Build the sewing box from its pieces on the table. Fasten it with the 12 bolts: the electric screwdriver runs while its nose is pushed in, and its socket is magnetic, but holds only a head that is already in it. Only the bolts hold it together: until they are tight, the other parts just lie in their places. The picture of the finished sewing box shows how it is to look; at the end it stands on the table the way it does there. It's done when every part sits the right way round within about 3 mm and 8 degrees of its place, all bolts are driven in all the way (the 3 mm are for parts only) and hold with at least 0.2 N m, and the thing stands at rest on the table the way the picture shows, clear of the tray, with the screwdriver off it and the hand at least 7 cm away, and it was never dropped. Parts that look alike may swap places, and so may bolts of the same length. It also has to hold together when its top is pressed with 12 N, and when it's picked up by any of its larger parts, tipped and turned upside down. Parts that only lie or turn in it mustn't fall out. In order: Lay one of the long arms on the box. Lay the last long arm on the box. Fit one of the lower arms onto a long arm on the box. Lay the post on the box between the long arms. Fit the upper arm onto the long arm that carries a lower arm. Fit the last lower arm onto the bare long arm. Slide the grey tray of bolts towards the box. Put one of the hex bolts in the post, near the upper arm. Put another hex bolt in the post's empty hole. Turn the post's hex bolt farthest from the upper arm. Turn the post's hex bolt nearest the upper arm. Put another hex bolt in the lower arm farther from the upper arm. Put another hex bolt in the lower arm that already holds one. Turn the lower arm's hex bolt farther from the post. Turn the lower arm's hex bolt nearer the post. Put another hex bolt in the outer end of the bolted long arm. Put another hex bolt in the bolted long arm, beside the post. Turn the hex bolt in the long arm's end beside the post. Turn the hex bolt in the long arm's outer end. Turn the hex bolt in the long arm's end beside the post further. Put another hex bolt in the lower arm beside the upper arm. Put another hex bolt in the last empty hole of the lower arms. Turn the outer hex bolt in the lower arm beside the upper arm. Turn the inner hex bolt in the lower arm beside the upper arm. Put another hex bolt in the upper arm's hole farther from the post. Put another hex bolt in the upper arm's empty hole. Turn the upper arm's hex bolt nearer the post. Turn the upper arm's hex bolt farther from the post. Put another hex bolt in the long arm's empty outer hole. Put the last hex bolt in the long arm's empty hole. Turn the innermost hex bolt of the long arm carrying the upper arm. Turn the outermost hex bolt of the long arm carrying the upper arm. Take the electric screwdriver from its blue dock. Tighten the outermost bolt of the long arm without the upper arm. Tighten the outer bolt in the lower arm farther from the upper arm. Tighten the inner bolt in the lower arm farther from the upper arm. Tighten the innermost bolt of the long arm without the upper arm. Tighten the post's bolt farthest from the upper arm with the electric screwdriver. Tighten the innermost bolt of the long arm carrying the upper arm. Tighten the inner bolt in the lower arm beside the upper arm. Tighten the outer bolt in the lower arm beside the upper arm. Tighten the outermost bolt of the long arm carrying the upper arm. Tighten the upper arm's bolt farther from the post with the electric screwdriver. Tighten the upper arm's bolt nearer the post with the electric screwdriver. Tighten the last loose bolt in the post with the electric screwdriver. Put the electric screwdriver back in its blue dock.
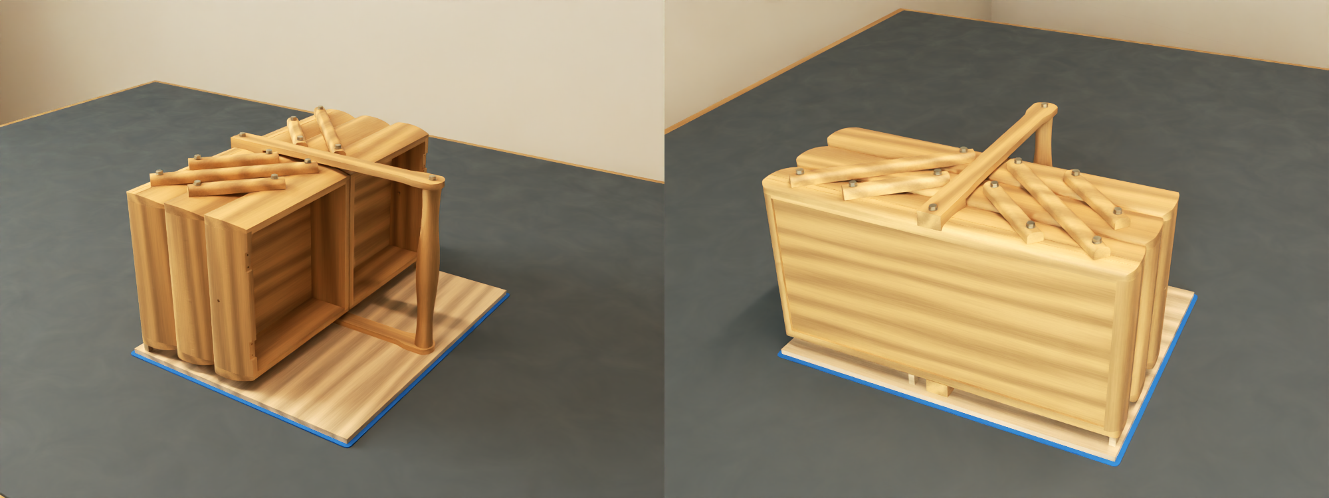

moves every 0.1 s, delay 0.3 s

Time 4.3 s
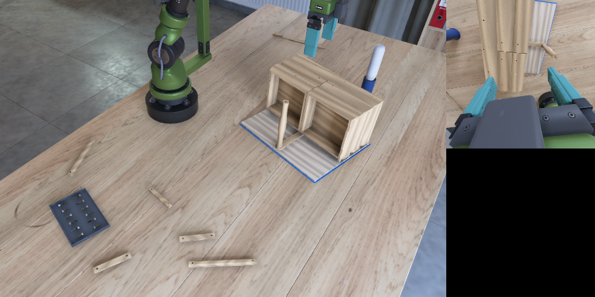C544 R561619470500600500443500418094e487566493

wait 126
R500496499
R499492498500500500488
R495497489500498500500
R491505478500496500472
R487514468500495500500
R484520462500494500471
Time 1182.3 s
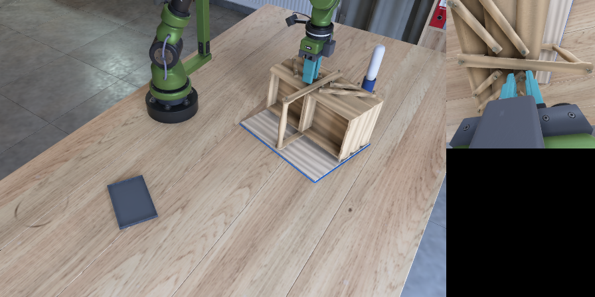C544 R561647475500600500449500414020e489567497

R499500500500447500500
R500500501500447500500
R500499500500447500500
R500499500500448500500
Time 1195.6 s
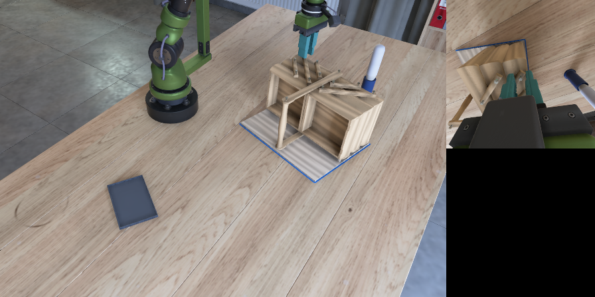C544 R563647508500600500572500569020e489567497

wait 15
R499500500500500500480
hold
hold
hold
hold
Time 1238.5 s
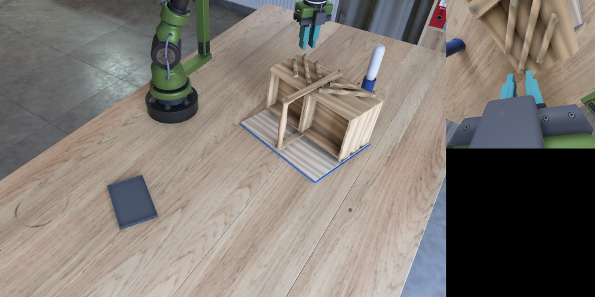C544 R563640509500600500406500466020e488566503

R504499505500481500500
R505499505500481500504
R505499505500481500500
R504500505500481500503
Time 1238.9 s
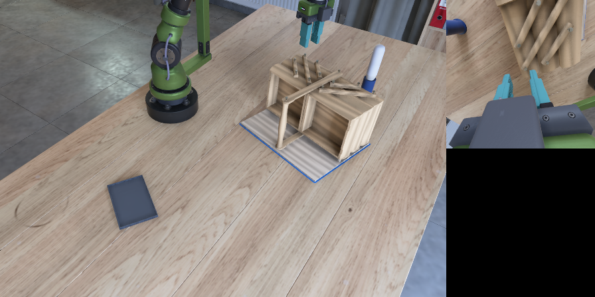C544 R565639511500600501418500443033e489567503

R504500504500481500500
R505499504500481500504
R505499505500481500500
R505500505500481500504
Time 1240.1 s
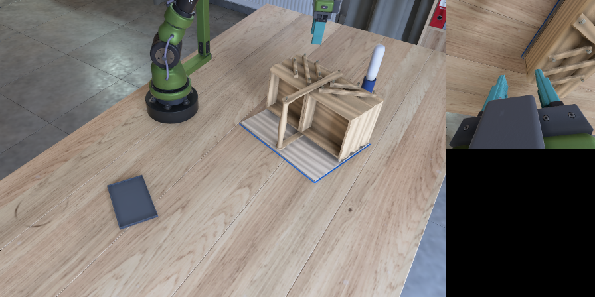C544 R571638517499600500490500400052e496570502

R505500503498481502500
R505501504498481502507
R506501504497482502500
R506501504497482502500
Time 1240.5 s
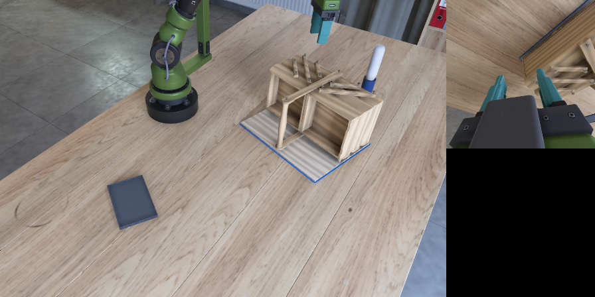C544 R573638518498600498518498402057e499572503

R506501504497481503500
R506501503497481503500
R506501503496482503500
R506502503496482503503
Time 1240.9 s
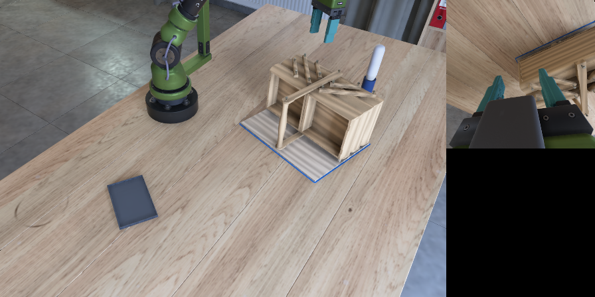C544 R575638520496600493544496410064e503574504

R506502503495482503500
R506502502495482503500
R507501502495482503500
R507502502495483503503
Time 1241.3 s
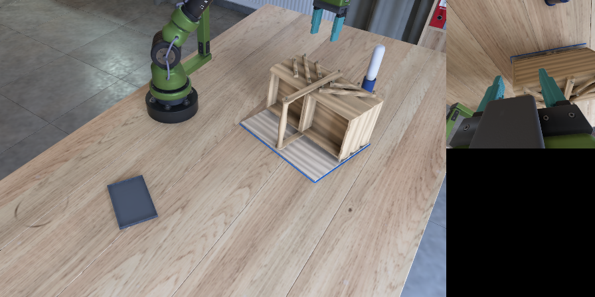C544 R578639521494599487567494426064e507578506

R507502502494483503497
R508502502494482503500
R509502501494482503500
R509502501493483502500
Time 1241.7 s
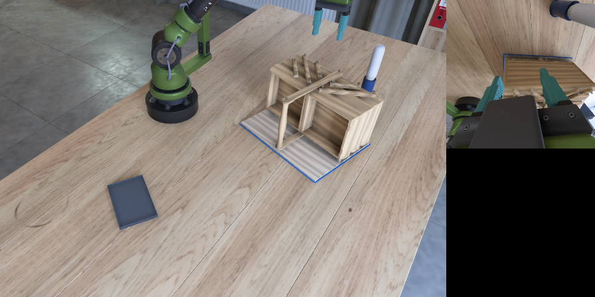C544 R581639522494597478585493447067e511581509

R509503502493483502500
R509503502493482502500
R509502500492483501500
R509503500492483500500
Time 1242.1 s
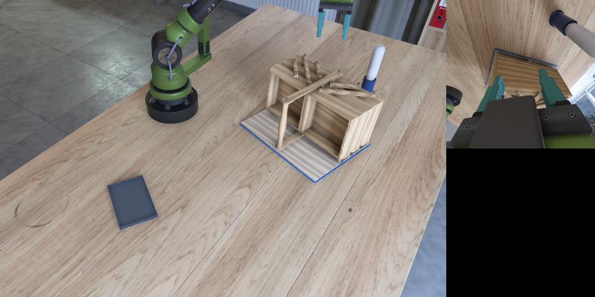C544 R584640523497595468596493472064e514585513

R510504499491483500500
R510504500491483499500
R511504500491484498500
R512504500491484497500
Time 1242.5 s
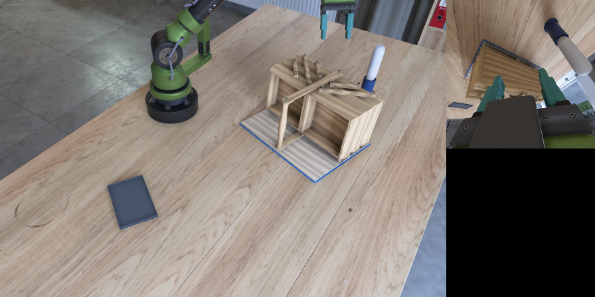C544 R588642523505590457600493498064e514586516

R512505500490484497500
R512505500490484497500
R512504498490485496500
R512504498490485494500
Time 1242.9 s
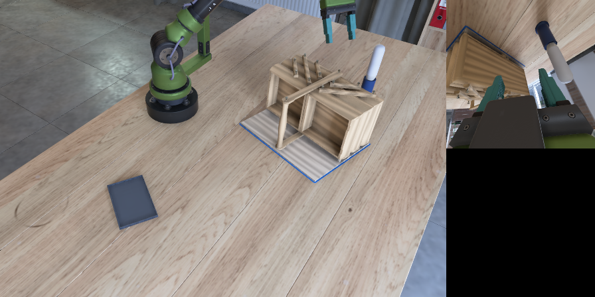C544 R593644523519583448597493523064e513586518

R513504498490485494500
R513504498490485494500
R513504499489486494500
R512505500489486494500
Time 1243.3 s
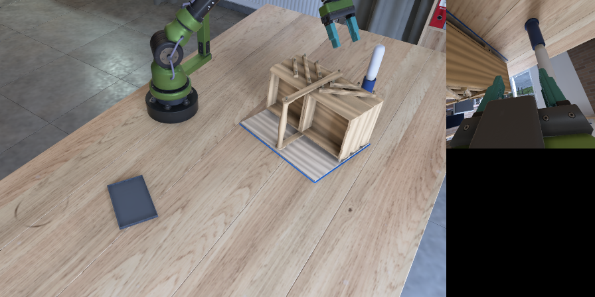C544 R598646522536573443588492546064e512584518

R512506500490485494500
R512505499490485493500
R512505500490485493500
R510506500491487495500
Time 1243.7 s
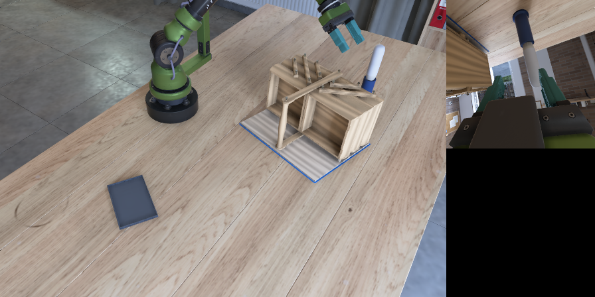C544 R604648522555560442576494565064e510583519

R507508500494492497500
R503508500497496498500
hold
hold
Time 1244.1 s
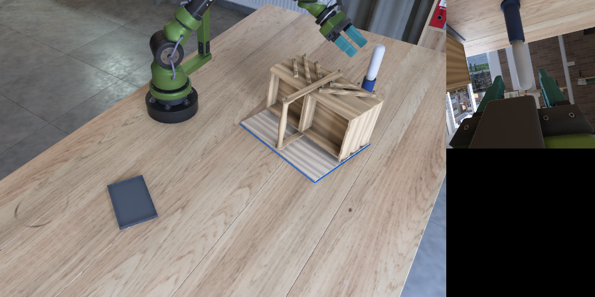C544 R609650522571546448560498580064e510583520

hold
hold
hold
hold
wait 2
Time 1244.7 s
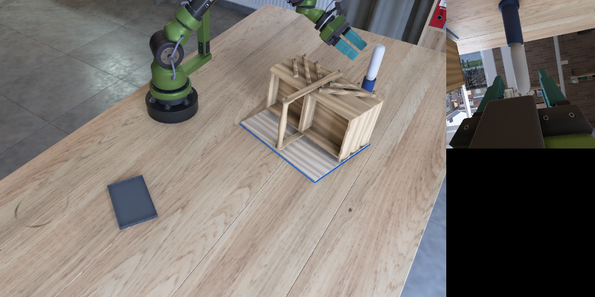C544 R610652522574544449557500582064e510583520

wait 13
R502501499
R504503497
R508505492500500500486e508506495
R514508488
R518511485
R519512485
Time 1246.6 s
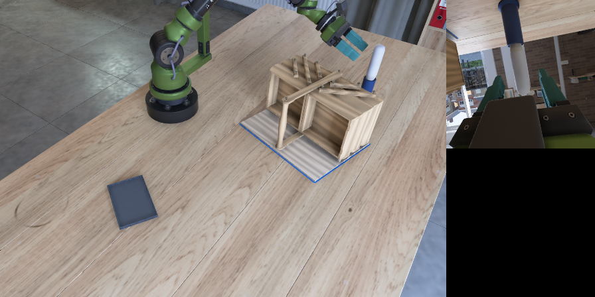C544 R611653521574544449557500582064e511584520

R516511487
R511507492
R507503496
hold
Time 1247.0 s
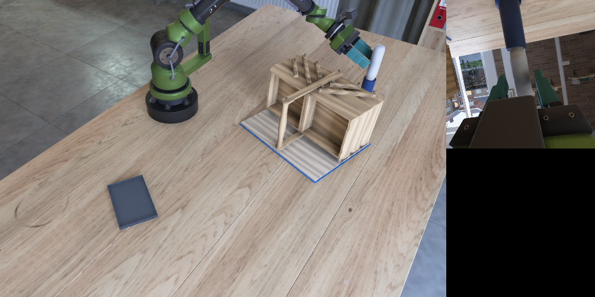C544 R618657515574544449557500582050e516588518

hold
R500500500500500500460
R500500500500500500460
R500500500500500500460
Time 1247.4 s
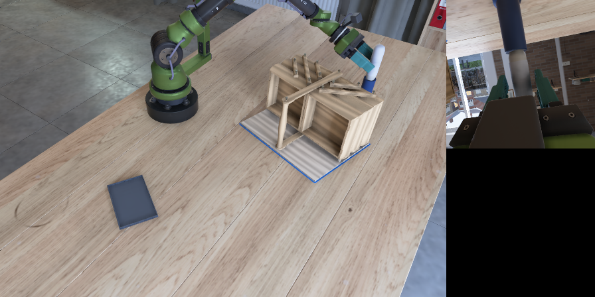C544 R621659513574544449557500582050e518591517

hold
hold
R500500500500500500462
hold
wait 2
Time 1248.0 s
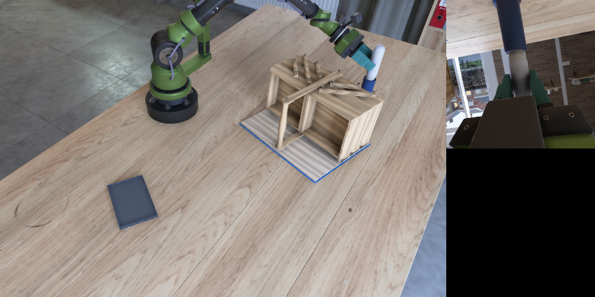C544 R621659513574544449557500582033e518591517

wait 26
R500498500
R500495500
R500487500
R500477501
R500469501
R500463501
R501462500
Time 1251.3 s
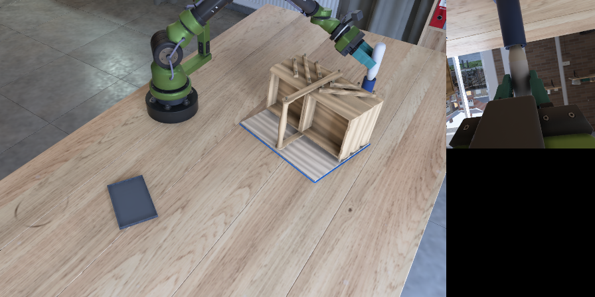C544 R621655513574544449557500582033e518590517

R501465500
R501473500
R501481500
R500489500
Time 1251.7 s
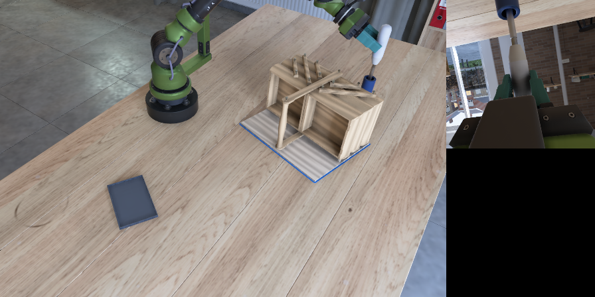C544 R621641513574544449557500582033e513584515

R500495500
hold
hold
hold
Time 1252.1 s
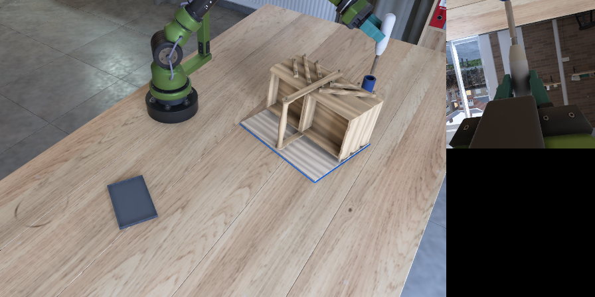C544 R621634513574544449557500582033e511582514

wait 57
R500498499
R499495498500501499500
R498492494500502499500
R495488487500504500500
R492484478499506500500
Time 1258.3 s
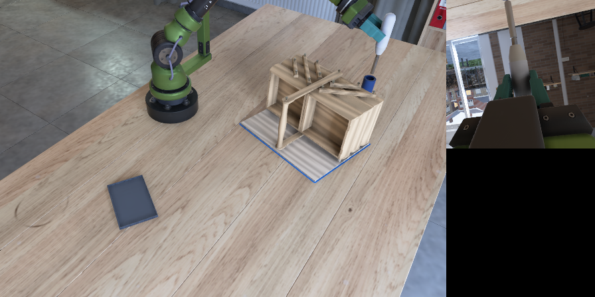C544 R621633513574544449557500582033e511582514

R490479471499508500500
R488476466500510500500
R487474464500511500500
R487474463500511499500
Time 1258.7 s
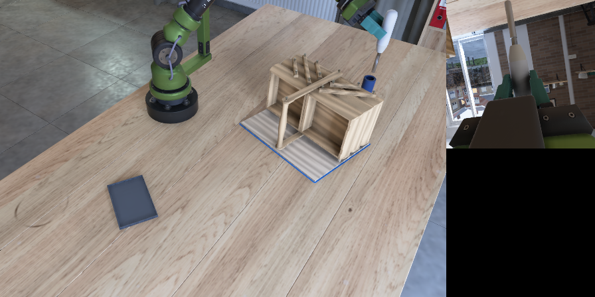C544 R618628506570544444562500578033e509580513

R487475462500512499500
R486475461499512500500
R485480460499512500500
R484483458500512500500
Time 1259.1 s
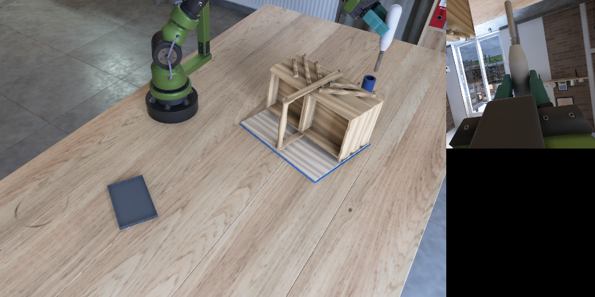C544 R613617491561544434574499567033e505576510

R484490458500512500500e498498488
R485495459499512500500
R488499467499510500500
R491502476499507499500
